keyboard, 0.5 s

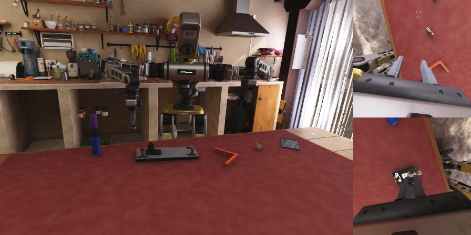R -208 342 1049, 1 100 0, -4 0 100, 12. L 415 251 1236, 0 100 1, -4 1 -100, 46. Base. Camera 1274, 1 29 96, 100 -3 0

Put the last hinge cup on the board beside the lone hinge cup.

R> a36 w24 e5 x12 L> a23 s28 e5 B 16 0 2.4
